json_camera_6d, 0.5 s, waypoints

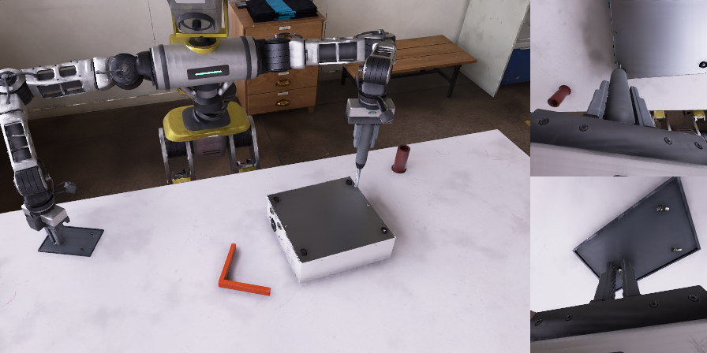R -572 170 1238, 1 76 65, 89 29 -35, 11. L 263 -91 1194, 0 76 65, -100 1 -1, 30. Base. Camera 1710, 0 -76 -65
{"right": {"position": [-0.572, 0.170, 1.238], "rotation": [0.459, -0.583, 0.671, 0.888, 0.293, -0.353], "gripper": 0.011}, "left": {"position": [0.263, -0.091, 1.194], "rotation": [0.016, 0.651, -0.759, -1.000, 0.007, -0.015], "gripper": 0.030}, "base": [0.000, 0.000, 0.000]}

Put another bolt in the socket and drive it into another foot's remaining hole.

{"right": {"position": [-0.572, 0.165, 1.233], "rotation": [0.458, -0.582, 0.672, 0.889, 0.297, -0.348], "gripper": 0.011}, "left": {"position": [0.263, -0.092, 1.193], "rotation": [0.016, 0.651, -0.759, -1.000, 0.007, -0.015], "gripper": 0.000}, "base": [0.000, 0.000, 0.001]}
